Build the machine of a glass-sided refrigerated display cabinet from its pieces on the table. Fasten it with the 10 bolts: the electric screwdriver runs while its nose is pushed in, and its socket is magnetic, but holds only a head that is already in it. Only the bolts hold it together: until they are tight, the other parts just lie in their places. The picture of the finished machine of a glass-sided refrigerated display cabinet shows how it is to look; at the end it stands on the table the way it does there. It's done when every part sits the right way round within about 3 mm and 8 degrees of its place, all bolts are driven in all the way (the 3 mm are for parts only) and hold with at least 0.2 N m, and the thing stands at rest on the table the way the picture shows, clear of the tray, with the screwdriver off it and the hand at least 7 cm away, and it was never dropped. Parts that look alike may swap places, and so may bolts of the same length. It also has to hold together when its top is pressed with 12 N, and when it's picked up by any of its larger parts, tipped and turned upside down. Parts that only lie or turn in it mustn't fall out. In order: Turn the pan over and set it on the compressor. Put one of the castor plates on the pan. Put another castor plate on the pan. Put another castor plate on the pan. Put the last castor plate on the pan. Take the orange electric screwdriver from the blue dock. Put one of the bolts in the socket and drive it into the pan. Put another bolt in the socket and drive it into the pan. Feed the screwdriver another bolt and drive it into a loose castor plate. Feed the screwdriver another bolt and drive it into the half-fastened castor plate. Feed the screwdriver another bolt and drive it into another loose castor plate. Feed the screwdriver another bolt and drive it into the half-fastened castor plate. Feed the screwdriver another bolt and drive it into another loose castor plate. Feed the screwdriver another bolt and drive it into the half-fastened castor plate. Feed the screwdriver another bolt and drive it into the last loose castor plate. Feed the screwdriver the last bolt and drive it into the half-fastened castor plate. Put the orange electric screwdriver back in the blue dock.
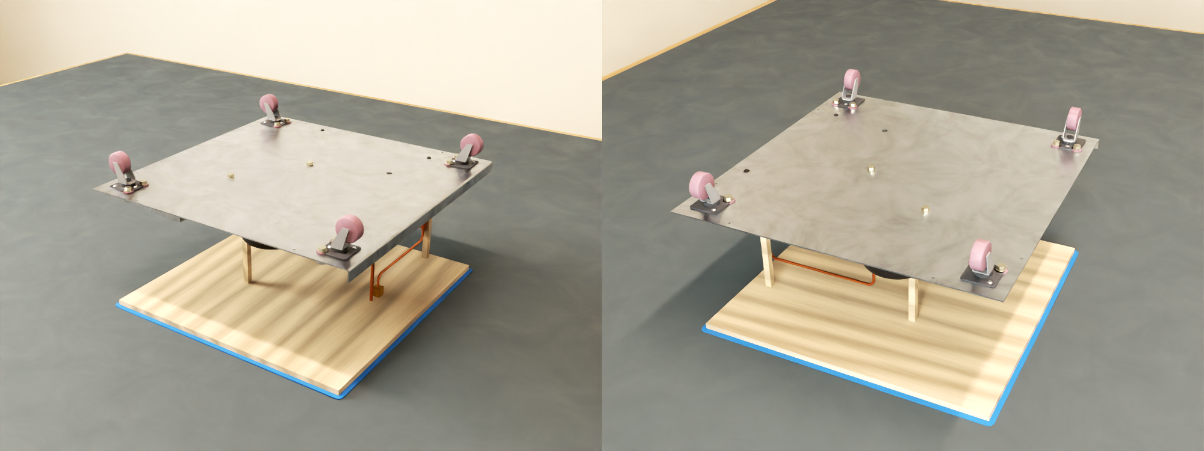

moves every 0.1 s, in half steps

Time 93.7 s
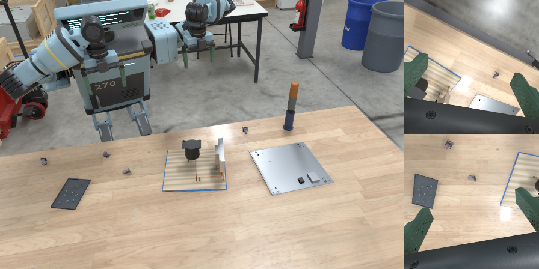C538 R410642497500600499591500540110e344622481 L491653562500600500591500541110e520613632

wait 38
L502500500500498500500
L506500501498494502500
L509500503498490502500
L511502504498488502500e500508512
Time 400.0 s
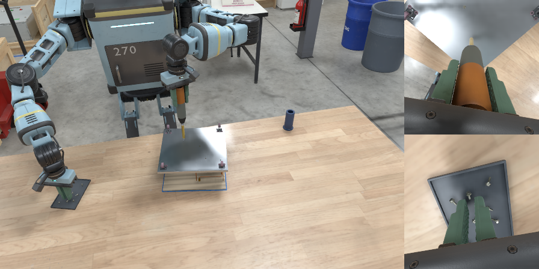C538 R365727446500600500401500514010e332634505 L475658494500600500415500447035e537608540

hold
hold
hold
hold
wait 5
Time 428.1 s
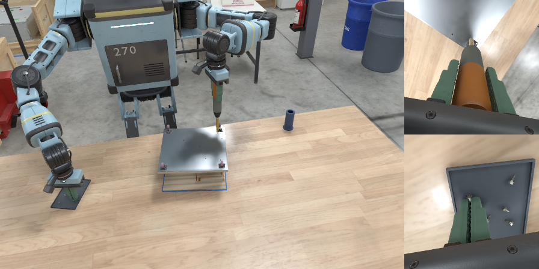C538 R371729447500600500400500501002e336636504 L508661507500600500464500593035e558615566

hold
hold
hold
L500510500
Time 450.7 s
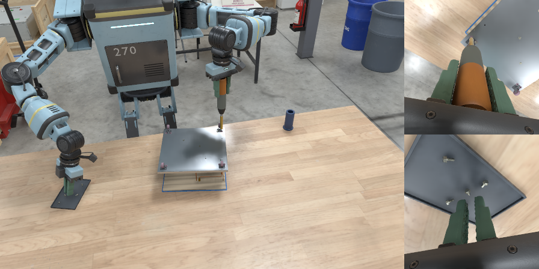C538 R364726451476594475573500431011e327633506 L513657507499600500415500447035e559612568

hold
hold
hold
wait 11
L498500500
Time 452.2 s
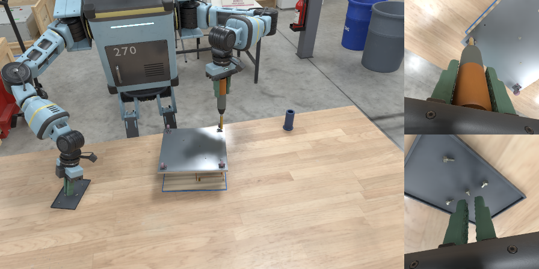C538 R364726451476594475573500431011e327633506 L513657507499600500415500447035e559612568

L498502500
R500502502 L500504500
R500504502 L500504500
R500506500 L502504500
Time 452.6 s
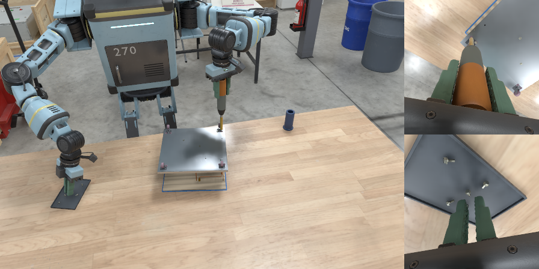C538 R364726451476594475573500431011e328633506 L513659507499600500415500447035e559612568

R500508500 L502502498
R498508500 L503500495
R498508500 L503500495
R498506500
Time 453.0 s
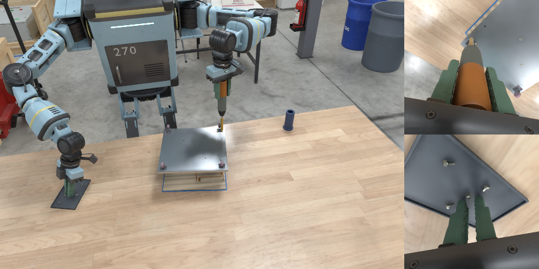C538 R364728451476594475573500431011e328634506 L513659506499600501415500447035e559613568

R500506500 L500500502498500498500
L499500504
hold
hold
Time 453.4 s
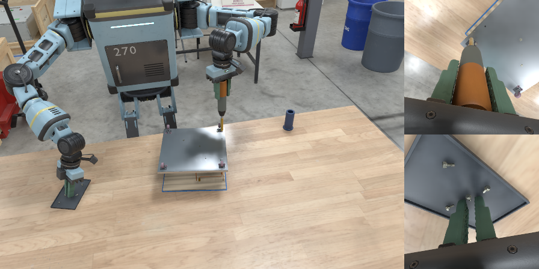C538 R364729451476594475573500431010e328635506 L513660507500600500415500447035e559613568

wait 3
L500498500
L500500500
L500504500
L500506500
L500508500
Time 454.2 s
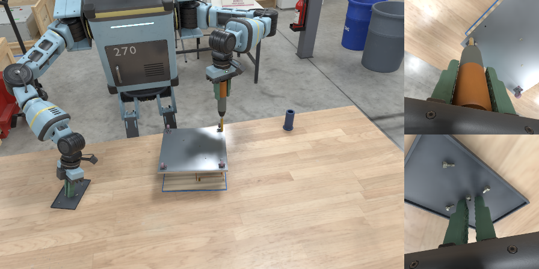C538 R364729451476594475573500431010e328635506 L513660507500600500415500447035e559613568

L500512500
R500502500500500500490 L500512500
L500510500
L500510500
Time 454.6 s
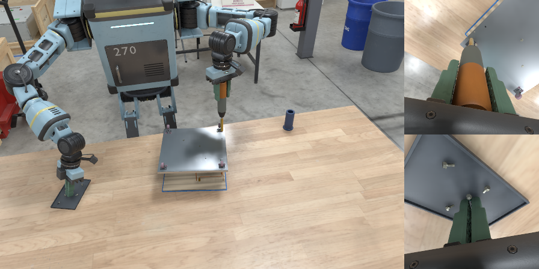C538 R364729451476594475573500431003e328635506 L513661507500600500415500447035e559613568

hold
hold
hold
L502510500
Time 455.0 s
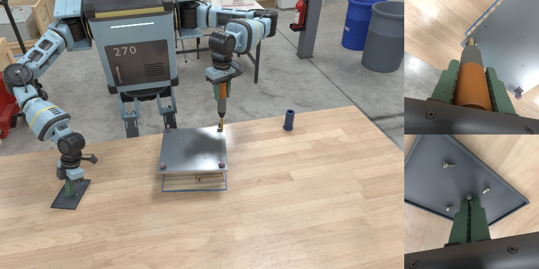C538 R364729451476594475573500431002e328635506 L513661507500600500415500447035e559613568

hold
R498500500e502492498
R498496500
R500488500 L500510500
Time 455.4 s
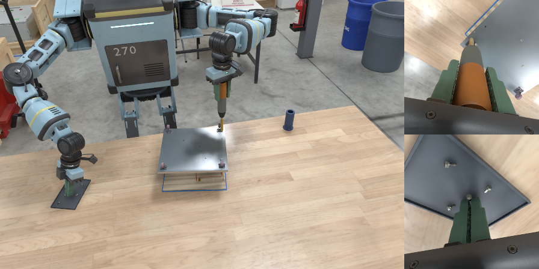C538 R364728451476594475573500431002e328634506 L513661507500600500415500447035e559613569

R502478498
R502470498
R502468498
R502472498
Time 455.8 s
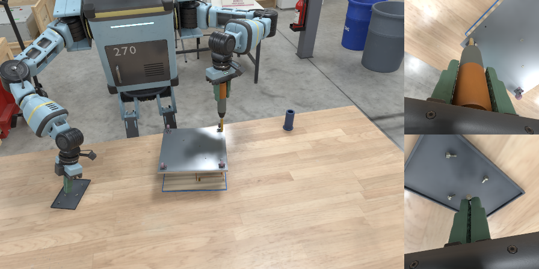C538 R364723451476594475573500431002e327631506 L513661507500600500415500447035e559613568

R502480500
R500490500
hold
hold
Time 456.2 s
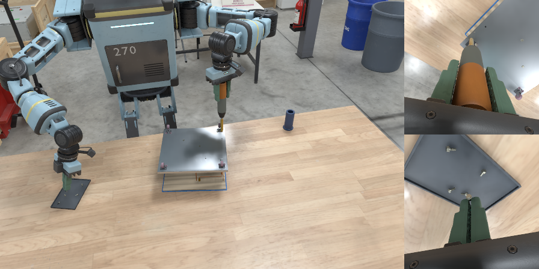C538 R364720451476594475573500431002e326629506 L513662507500600500415500447035e559613568

hold
hold
hold
L500508498
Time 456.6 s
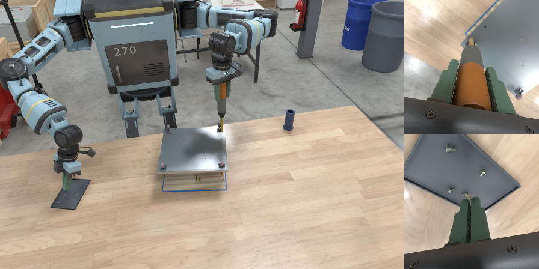C538 R364720451476594475573500431002e326629506 L513662507500600500415500447035e559613568

hold
L500508500
hold
L500510500500500500500
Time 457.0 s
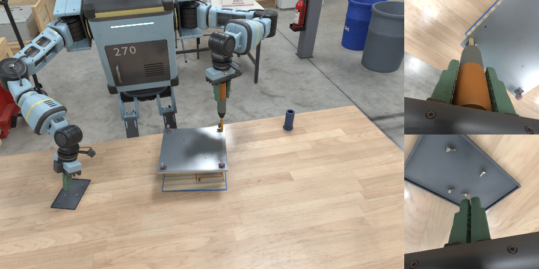C538 R364720451476594475573500431002e326629506 L513662507500600500415500447035e559613568

hold
hold
hold
hold
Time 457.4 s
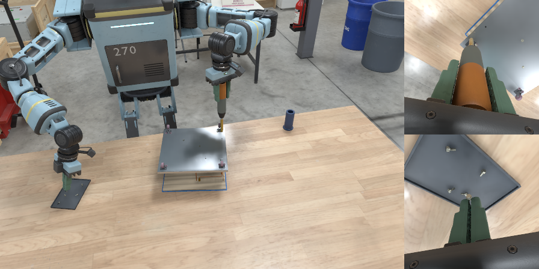C538 R364720451476594475573500431002e326629506 L513662507500600500415500447035e559613568

hold
hold
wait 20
R507496503502502498500 L502504500
R513492506501504496500 L502500500
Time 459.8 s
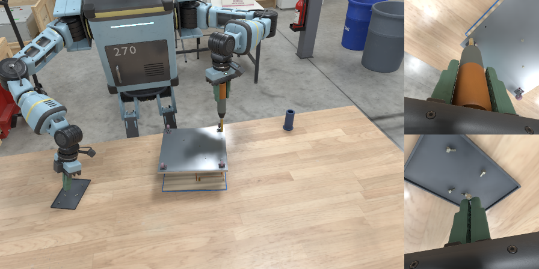C538 R365720451477594475572500431002e326629506 L513662507500600500415500447035e559613568

R525484514504506489500 L502492500
R536476522505510483500 L500480500e500486502
R547468525509514478500 L498464500
R557464527510516476500 L494446501
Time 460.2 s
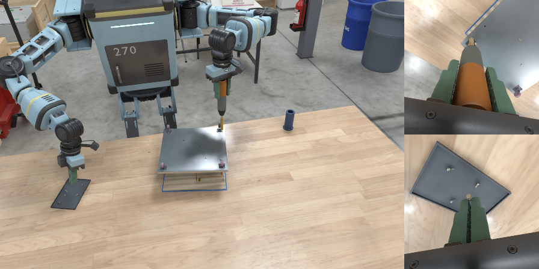C538 R372714455486597480567494426002e324627507 L513657506500600500415500447035e559611568

R561466534512518476500 L483446497498500502500
R559464537512518476500 L468446489497500507500
R559460535514516475500 L444456481498500511500
R559460535514516475500 L421468477496500515500
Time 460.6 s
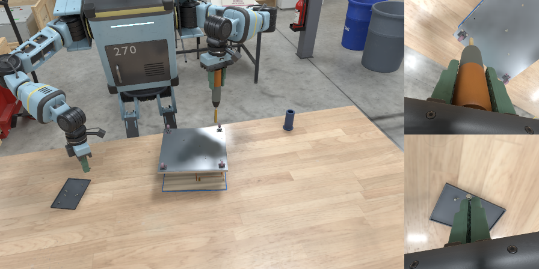C538 R385706463502599490555490417002e323626507 L506647504496600499415496447035e556608564

R557460535514518475500 L403480476495500519500
R554462534514518475500 L394488475493500521500e470498454
R559464535516516477500 L392492471494500523500
R560464533518516477500 L391492469494500523500
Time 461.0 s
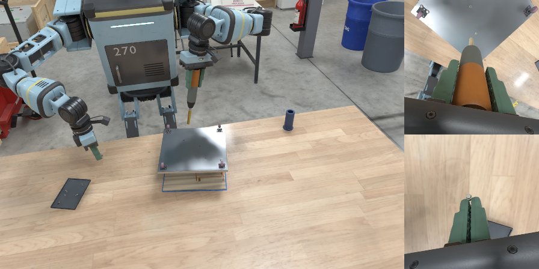C538 R396699469517599498543490410002e322625507 L487644500483598495417483447035e549607553

R562462532519516479500e507496495 L391494469493500521500
R560462531517516479500 L391496469493500521500e458506452
R553464528515514481500 L391494468494500523500
R542470523514512486500 L393492467493500521500
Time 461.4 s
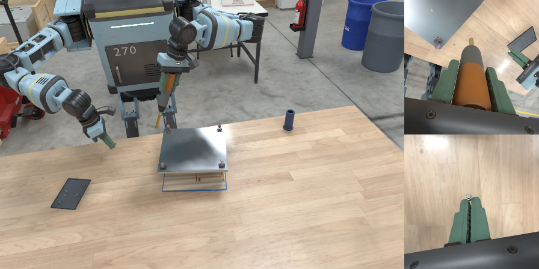C538 R410689476534594508530497405002e324625506 L460643492465593490422465449035e540609542

R529480517509508490500 L400498472493500519500
R518486511505504493500 L411502476493500517500
R509490505 L434506483496500513500
R504494501 L458508489497500509500
